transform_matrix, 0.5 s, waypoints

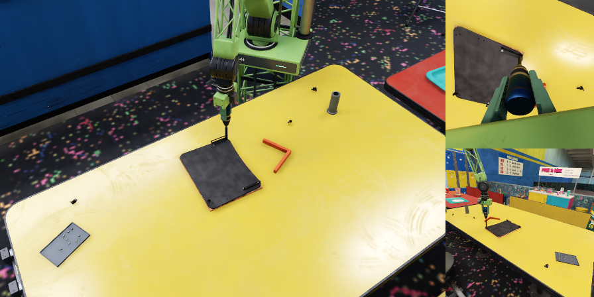R 655 23 917, 0 0 -100, -99 13 0, 36. Base. Camera 1731 430 1971, -63 -25 -73, -34 94 -3
matrix: -0.126 -0.992 0.001 0.655 -0.992 0.126 -0.001 0.023 0.001 -0.002 -1.000 0.917; gripper: 0.036
base: 0.000 0.000 0.000

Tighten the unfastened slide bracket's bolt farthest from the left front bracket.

matrix: 0.254 -0.967 -0.001 0.654 -0.967 -0.254 0.000 0.025 0.000 0.001 -1.000 0.918; gripper: 0.026
